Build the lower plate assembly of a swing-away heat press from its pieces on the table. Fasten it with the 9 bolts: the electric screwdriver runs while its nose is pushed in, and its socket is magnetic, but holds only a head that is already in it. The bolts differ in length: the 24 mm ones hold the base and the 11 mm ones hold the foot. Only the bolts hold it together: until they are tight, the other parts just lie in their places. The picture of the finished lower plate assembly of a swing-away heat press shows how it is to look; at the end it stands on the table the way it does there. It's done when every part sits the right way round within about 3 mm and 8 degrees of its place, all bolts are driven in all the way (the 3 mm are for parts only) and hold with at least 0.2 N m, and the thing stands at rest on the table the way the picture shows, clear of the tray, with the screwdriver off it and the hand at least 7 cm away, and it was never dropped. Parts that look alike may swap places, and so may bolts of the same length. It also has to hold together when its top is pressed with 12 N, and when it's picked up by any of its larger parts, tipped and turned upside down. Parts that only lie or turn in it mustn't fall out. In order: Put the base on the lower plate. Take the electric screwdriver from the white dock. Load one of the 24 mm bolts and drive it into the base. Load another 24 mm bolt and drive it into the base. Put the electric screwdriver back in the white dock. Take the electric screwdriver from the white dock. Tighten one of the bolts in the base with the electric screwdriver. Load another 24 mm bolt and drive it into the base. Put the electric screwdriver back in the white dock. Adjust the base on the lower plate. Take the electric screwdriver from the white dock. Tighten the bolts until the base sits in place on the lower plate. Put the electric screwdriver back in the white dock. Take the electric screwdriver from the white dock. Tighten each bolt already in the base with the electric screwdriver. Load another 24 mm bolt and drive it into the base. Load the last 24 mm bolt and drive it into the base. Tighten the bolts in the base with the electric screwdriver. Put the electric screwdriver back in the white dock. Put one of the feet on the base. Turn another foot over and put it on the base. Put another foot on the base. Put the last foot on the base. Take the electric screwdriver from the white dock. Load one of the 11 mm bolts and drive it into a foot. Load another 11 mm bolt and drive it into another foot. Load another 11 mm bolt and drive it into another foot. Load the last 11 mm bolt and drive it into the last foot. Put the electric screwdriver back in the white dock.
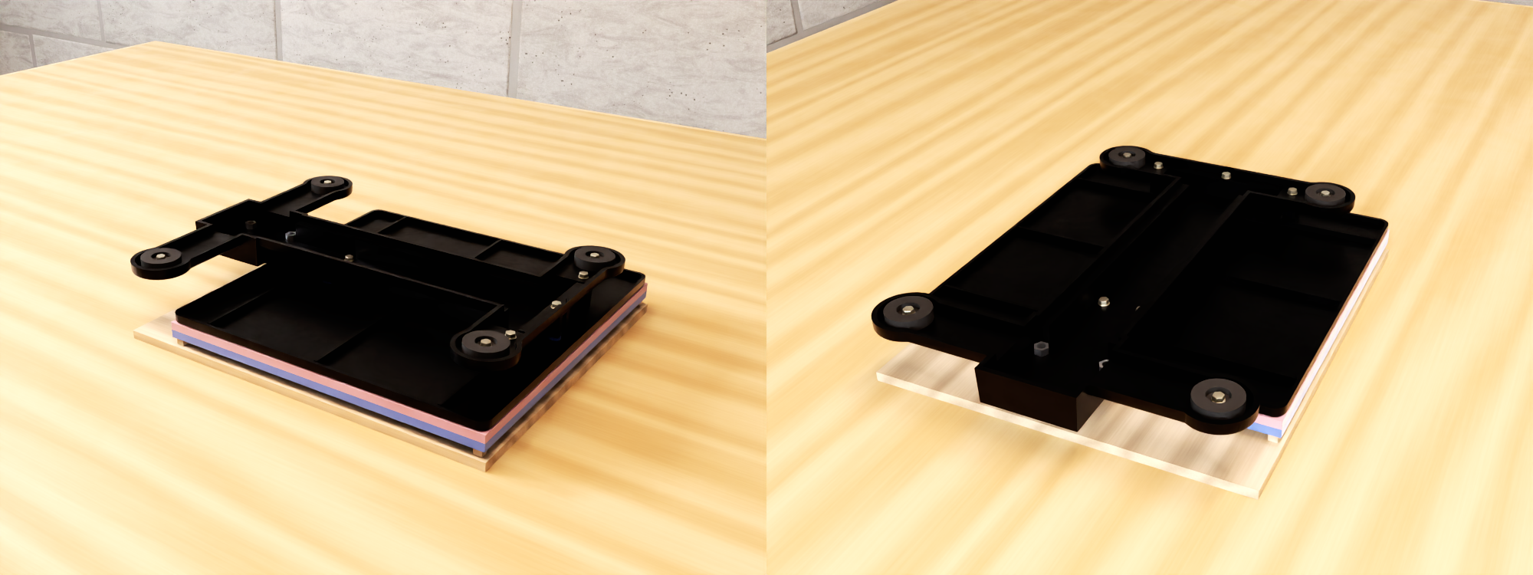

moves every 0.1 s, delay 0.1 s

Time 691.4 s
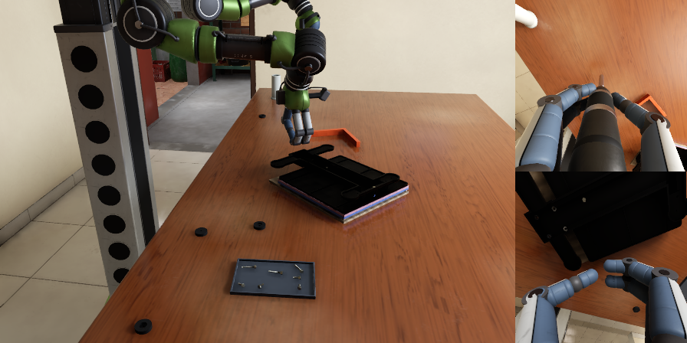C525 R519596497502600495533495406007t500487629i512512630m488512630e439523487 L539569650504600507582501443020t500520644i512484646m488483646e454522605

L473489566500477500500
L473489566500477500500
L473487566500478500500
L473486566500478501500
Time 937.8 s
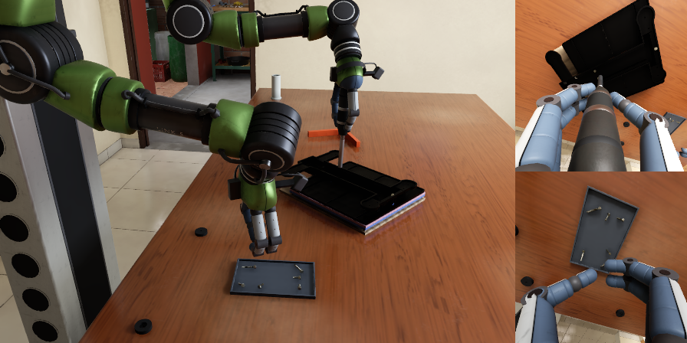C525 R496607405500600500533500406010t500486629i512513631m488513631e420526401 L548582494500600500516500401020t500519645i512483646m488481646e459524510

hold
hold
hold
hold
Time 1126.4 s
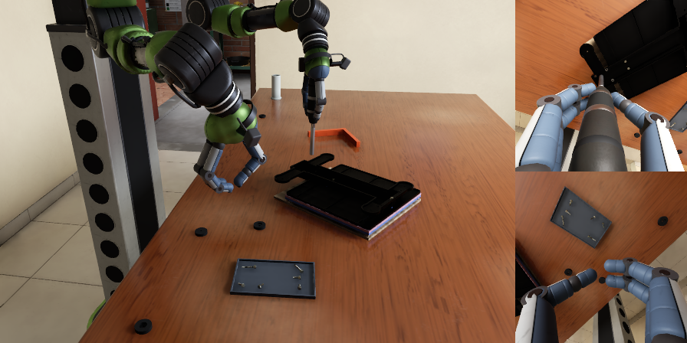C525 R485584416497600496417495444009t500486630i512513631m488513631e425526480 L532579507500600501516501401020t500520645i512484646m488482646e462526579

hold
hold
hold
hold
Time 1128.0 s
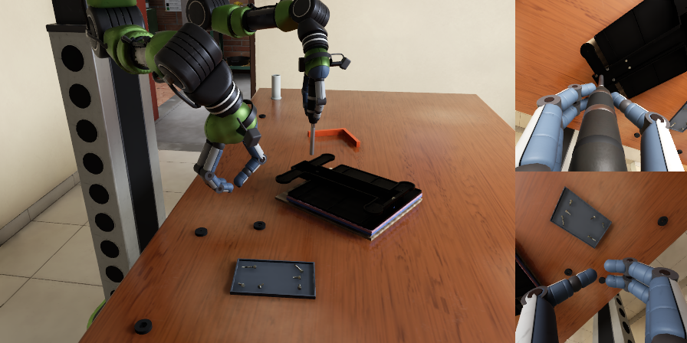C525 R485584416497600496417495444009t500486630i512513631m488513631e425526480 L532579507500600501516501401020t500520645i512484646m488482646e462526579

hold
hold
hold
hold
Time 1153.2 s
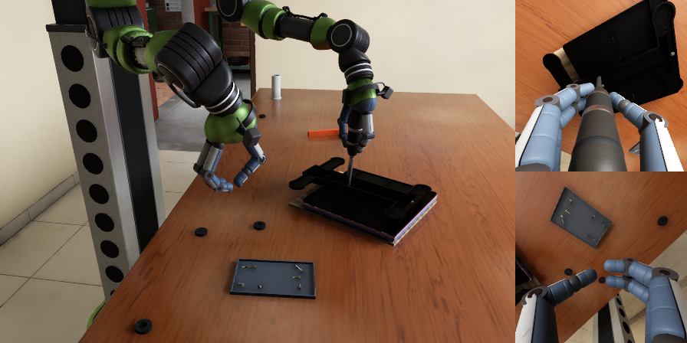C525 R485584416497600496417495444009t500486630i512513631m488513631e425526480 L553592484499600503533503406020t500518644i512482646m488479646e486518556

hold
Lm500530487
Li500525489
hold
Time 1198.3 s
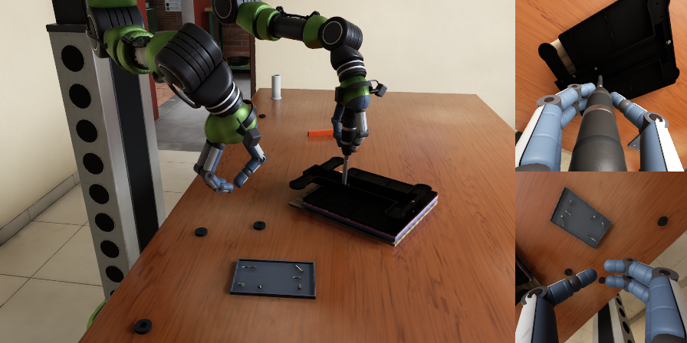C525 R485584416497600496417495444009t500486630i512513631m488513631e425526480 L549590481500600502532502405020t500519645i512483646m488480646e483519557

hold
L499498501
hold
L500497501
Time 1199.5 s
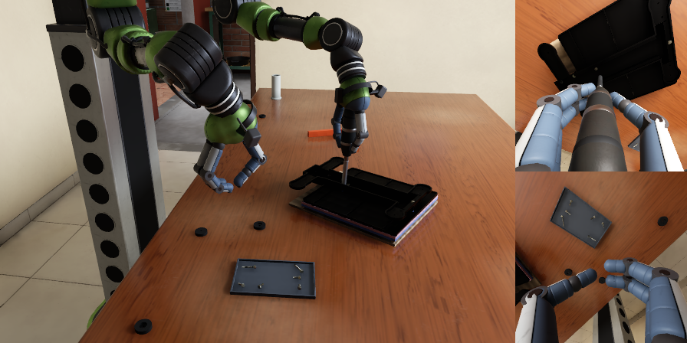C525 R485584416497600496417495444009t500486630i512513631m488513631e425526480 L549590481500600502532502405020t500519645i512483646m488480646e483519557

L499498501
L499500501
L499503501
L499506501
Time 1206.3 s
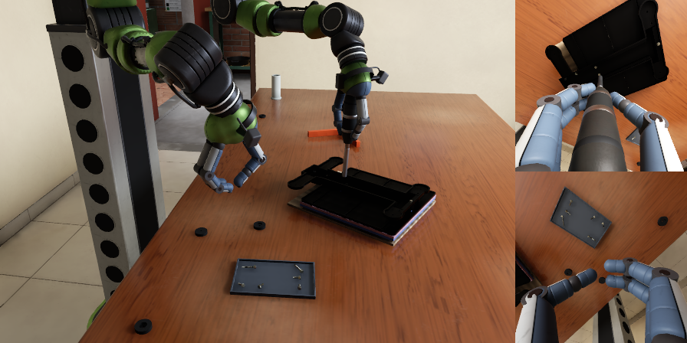C525 R485584416497600496417495444009t500486630i512513631m488513631e425526480 L549582480500600502532502405020t500519645i512484646m488480646e482519558

hold
hold
hold
hold
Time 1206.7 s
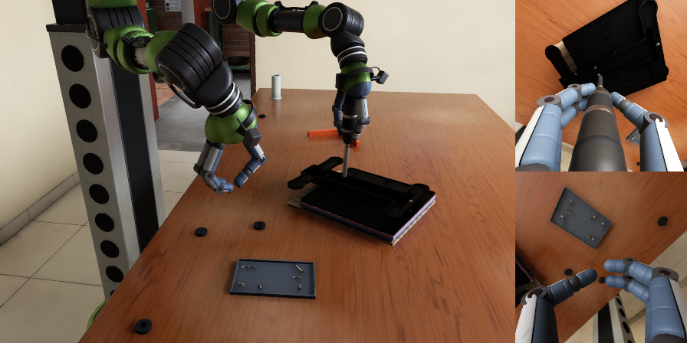C525 R485584416497600496417495444009t500486630i512513631m488513631e425526480 L549582480500600502532502405020t500519645i512484646m488480646e482519558

Lm500529486
hold
hold
hold
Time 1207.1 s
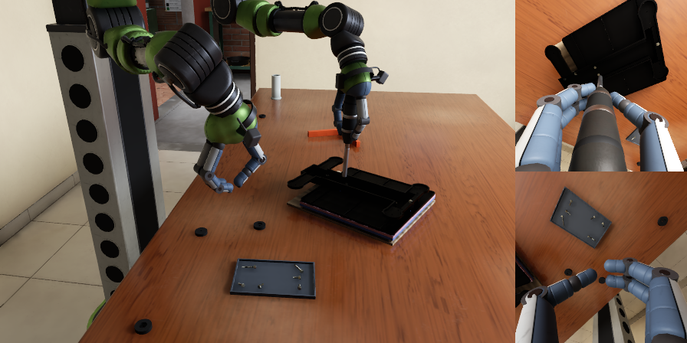C525 R485584416497600496417495444009t500486630i512513631m488513631e425526480 L549582480500600502532502405020t500519645i512484646m488480646e482519558

hold
hold
hold
hold
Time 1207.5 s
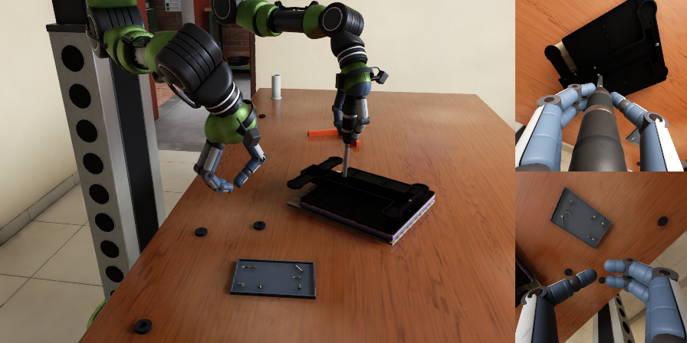C525 R485584416497600496417495444009t500486630i512513631m488513631e425526480 L549582480500600502532502405020t500519645i512484646m488480646e482519558

hold
hold
hold
hold
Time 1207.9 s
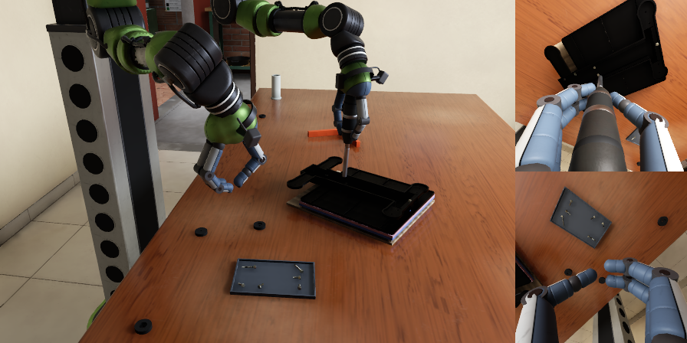C525 R485584416497600496417495444009t500486630i512513631m488513631e425526480 L549582480500600502532502405020t500519645i512484646m488480646e482519558

hold
hold
hold
hold
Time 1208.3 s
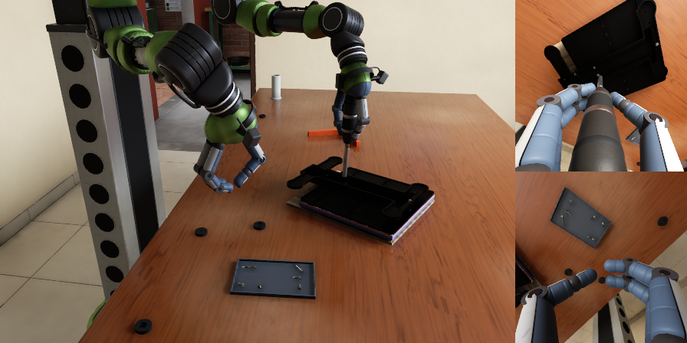C525 R485584416497600496417495444009t500486630i512513631m488513631e425526480 L549582480500600502532502405020t500519645i512484646m488480646e482519558

hold
hold
hold
hold
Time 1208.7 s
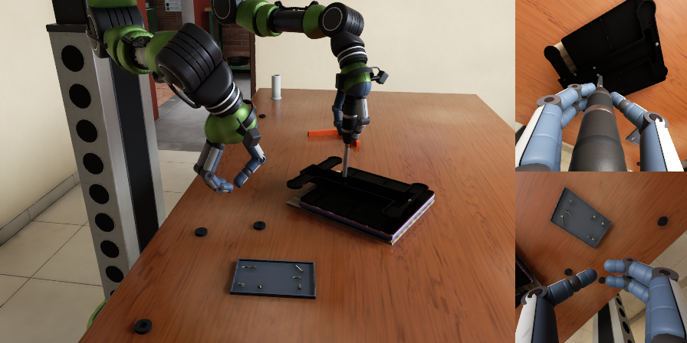C525 R485584416497600496417495444009t500486630i512513631m488513631e425526480 L549582480500600502532502405020t500519645i512484646m488480646e482519558

hold
hold
hold
hold
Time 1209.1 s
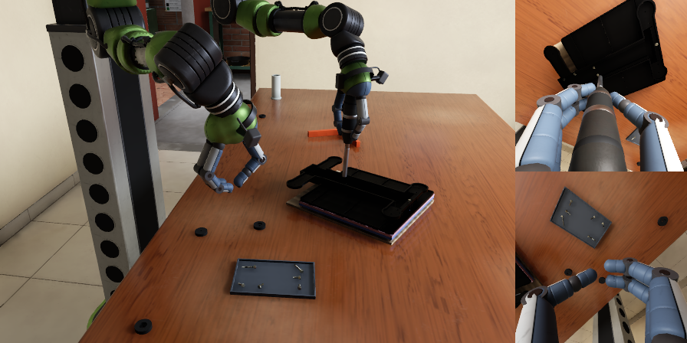C525 R485584416497600496417495444009t500486630i512513631m488513631e425526480 L549582480500600502532502405020t500519645i512484646m488480646e482519558

hold
hold
hold
hold
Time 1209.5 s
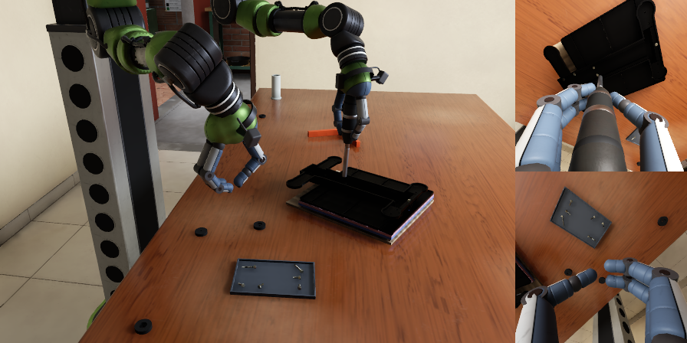C525 R485584416497600496417495444009t500486630i512513631m488513631e425526480 L549582480500600502532502405020t500519645i512484646m488480646e482519558

hold
hold
hold
hold
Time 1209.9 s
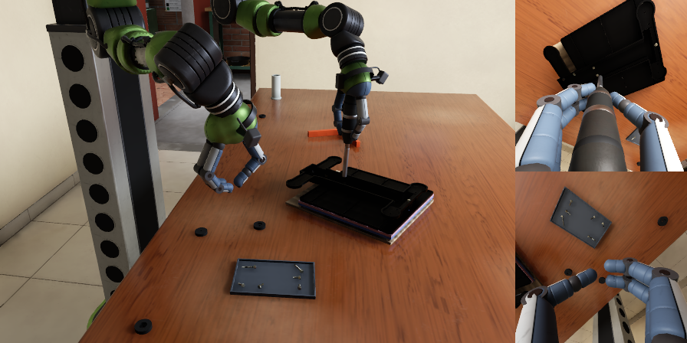C525 R485584416497600496417495444009t500486630i512513631m488513631e425526480 L549582480500600502532502405020t500519645i512484646m488480646e482519558

hold
hold
hold
hold
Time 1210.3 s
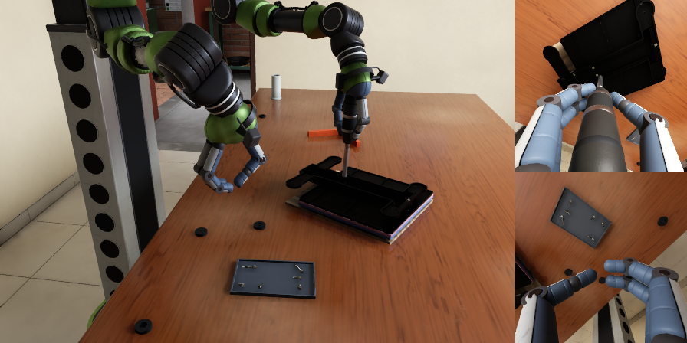C525 R485584416497600496417495444009t500486630i512513631m488513631e425526480 L549582480500600502532502405020t500519645i512484646m488480646e482519558

hold
hold
hold
hold
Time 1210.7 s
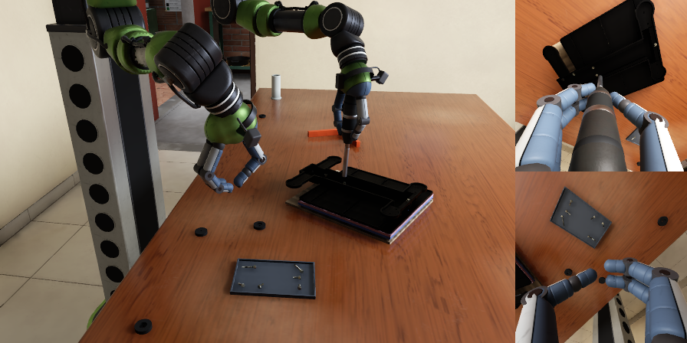C525 R485584416497600496417495444009t500486630i512513631m488513631e425526480 L549582480500600502532502405020t500519645i512484646m488480646e482519558

hold
hold
hold
Lt500470484
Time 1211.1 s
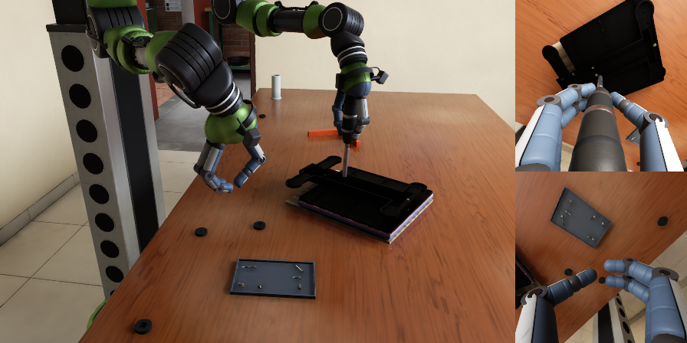C525 R485584416497600496417495444009t500486630i512513631m488513631e425526480 L549582480500600502532502405020t500519645i512484646m488480646e482519558

hold
hold
hold
hold
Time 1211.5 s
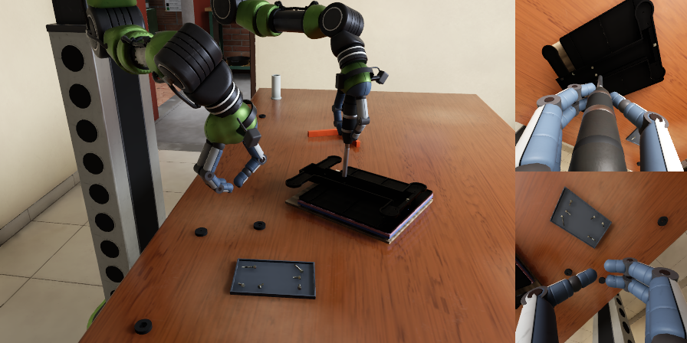C525 R485584416497600496417495444009t500486630i512513631m488513631e425526480 L549582480500600502532502405020t500519645i512484646m488480646e482519558

hold
hold
hold
hold
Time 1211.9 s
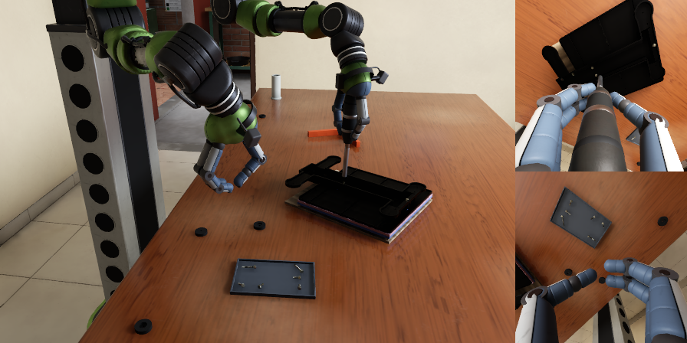C525 R485584416497600496417495444009t500486630i512513631m488513631e425526480 L549582480500600502532502405020t500519645i512484646m488480646e482519558

hold
hold
hold
hold
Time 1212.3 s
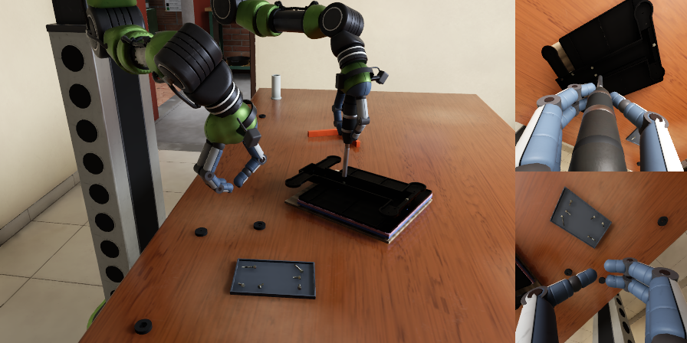C525 R485584416497600496417495444009t500486630i512513631m488513631e425526480 L549582480500600502532502405020t500519645i512484646m488480646e482519558

hold
hold
hold
hold
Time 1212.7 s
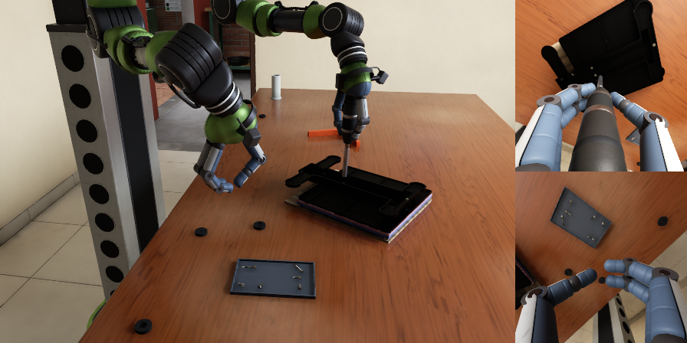C525 R485584416497600496417495444009t500486630i512513631m488513631e425526480 L549582480500600502532502405020t500519645i512484646m488480646e482519558

hold
hold
hold
hold
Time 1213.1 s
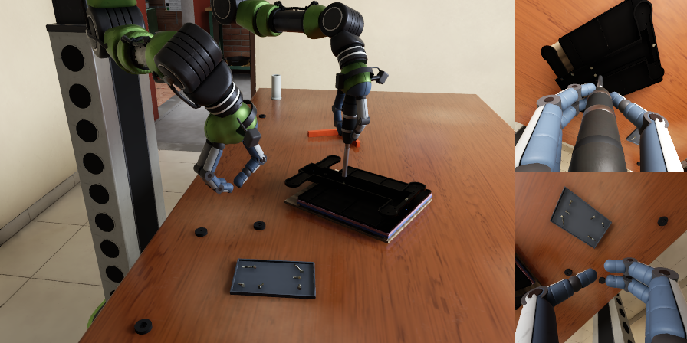C525 R485584416497600496417495444009t500486630i512513631m488513631e425526480 L549582480500600502532502405020t500519645i512484646m488480646e482519558

hold
hold
hold
Li500522490
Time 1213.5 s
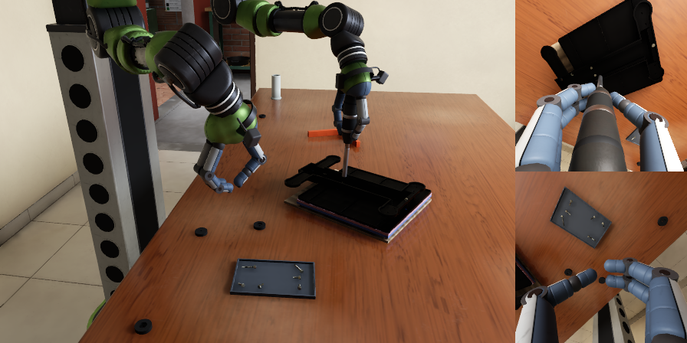C525 R485584416497600496417495444009t500486630i512513631m488513631e425526480 L549582480500600502532502405020t500519645i512484646m488480646e482519558

hold
hold
hold
hold
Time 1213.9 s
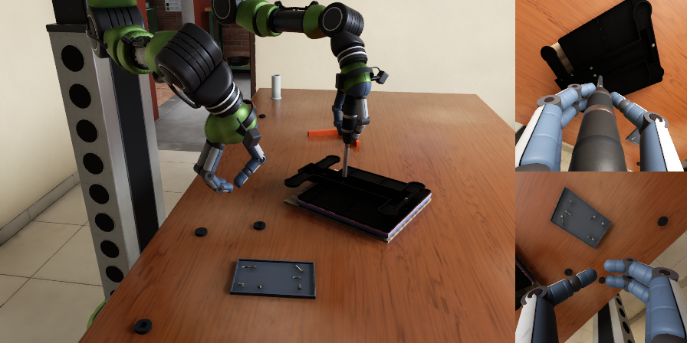C525 R485584416497600496417495444009t500486630i512513631m488513631e425526480 L549582480500600502532502405020t500519645i512484646m488480646e482519558

hold
hold
hold
hold
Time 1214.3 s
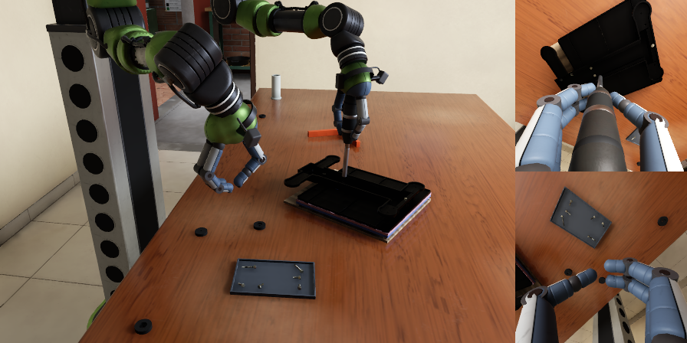C525 R485584416497600496417495444009t500486630i512513631m488513631e425526480 L549582480500600502532502405020t500519645i512484646m488480646e482519558

hold
hold
hold
hold
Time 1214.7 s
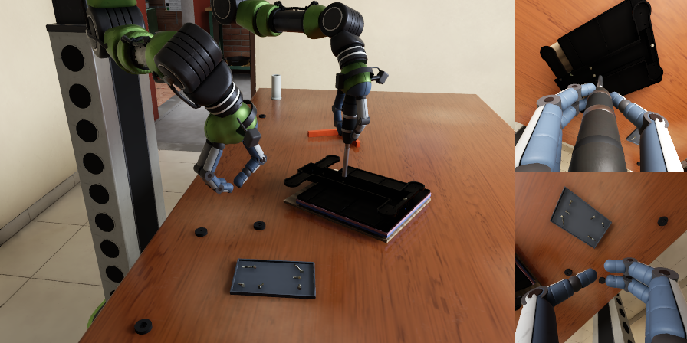C525 R485584416497600496417495444009t500486630i512513631m488513631e425526480 L549582480500600502532502405020t500519645i512484646m488480646e482519558

hold
hold
hold
hold
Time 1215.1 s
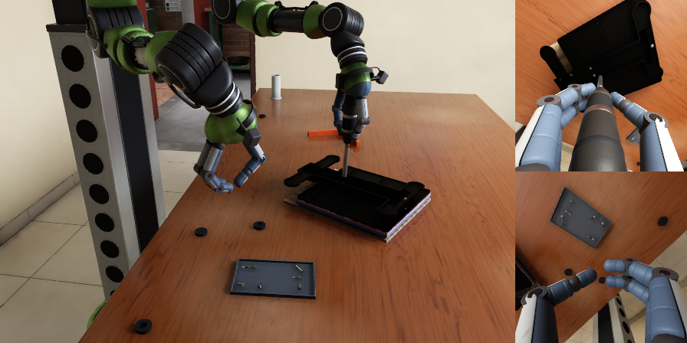C525 R485584416497600496417495444009t500486630i512513631m488513631e425526480 L549582480500600502532502405020t500519645i512484646m488480646e482519558

hold
hold
hold
hold
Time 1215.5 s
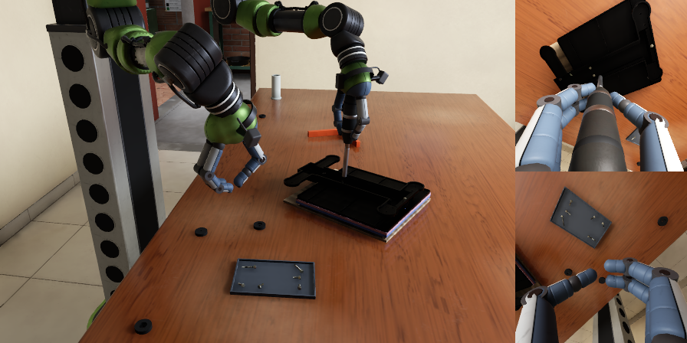C525 R485584416497600496417495444009t500486630i512513631m488513631e425526480 L549582480500600502532502405020t500519645i512484646m488480646e482519558

hold
hold
hold
hold
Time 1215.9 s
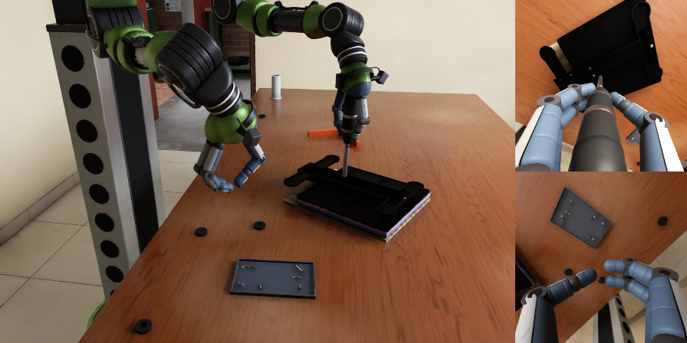C525 R485584416497600496417495444009t500486630i512513631m488513631e425526480 L549582480500600502532502405020t500519645i512484646m488480646e482519558

hold
hold
hold
hold
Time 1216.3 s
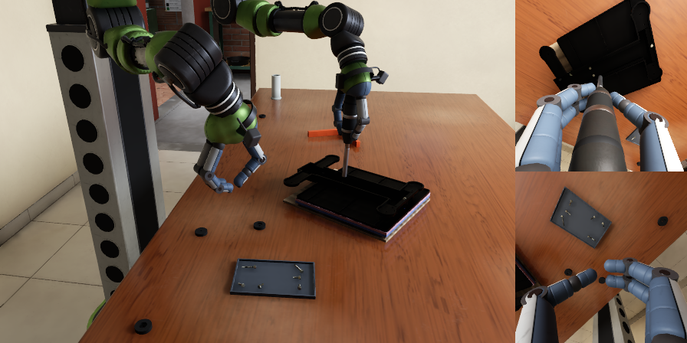C525 R485584416497600496417495444009t500486630i512513631m488513631e425526480 L549582480500600502532502405020t500519645i512484646m488480646e482519558

hold
hold
hold
hold
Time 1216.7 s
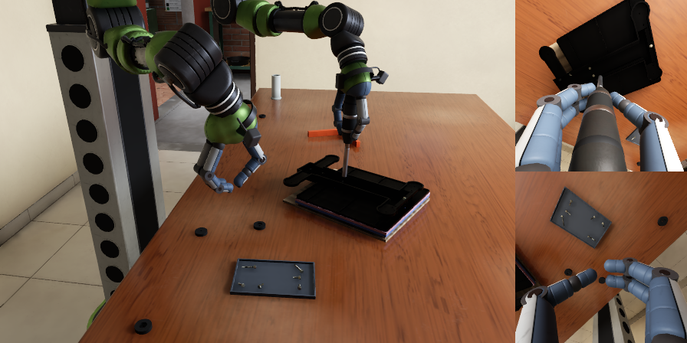C525 R485584416497600496417495444009t500486630i512513631m488513631e425526480 L549582480500600502532502405020t500519645i512484646m488480646e482519558

hold
hold
hold
hold
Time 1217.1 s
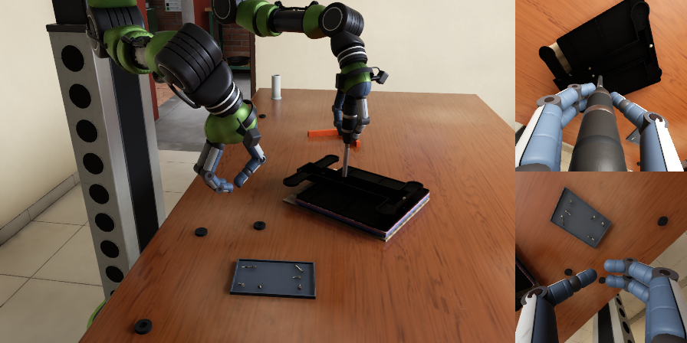C525 R485584416497600496417495444009t500486630i512513631m488513631e425526480 L549582480500600502532502405020t500519645i512484646m488480646e482519558

hold
hold
hold
hold
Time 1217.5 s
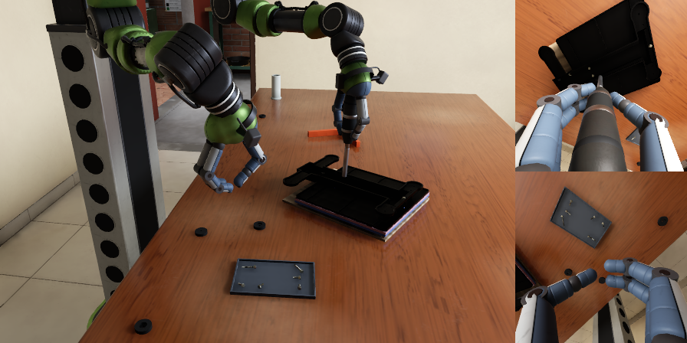C525 R485584416497600496417495444009t500486630i512513631m488513631e425526480 L549582480500600502532502405020t500519645i512484646m488480646e482519558

hold
hold
hold
hold
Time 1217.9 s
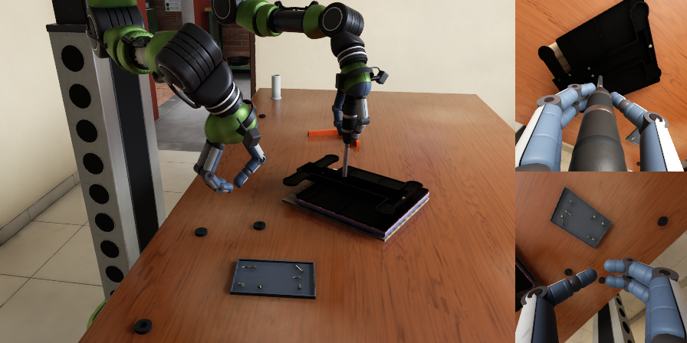C525 R485584416497600496417495444009t500486630i512513631m488513631e425526480 L549582480500600502532502405020t500519645i512484646m488480646e482519558

hold
hold
hold
hold
